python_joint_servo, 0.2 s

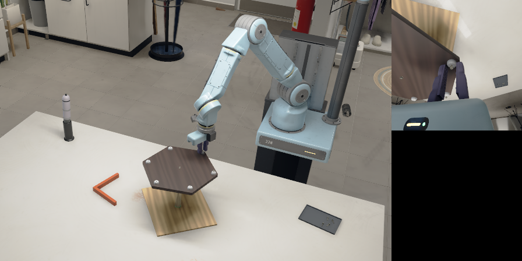R joints 44 36 16 109 -27 43 -91, 472 -253 219, 0 0 -100, -89 46 0, 18. Torso joints 589. Base. Camera 1855 178 1266, -79 -27 -56, -36 93 6
arm.servo_j([0.762, 0.626, 0.287, 1.909, -0.474, 0.751, -1.595])
arm.gripper.move(0.018)
torso.move(0.589)
base.move(0.000, 0.000, 0.000)

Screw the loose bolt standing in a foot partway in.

arm.servo_j([0.850, 0.647, 0.400, 1.902, -0.592, 0.779, -1.967])
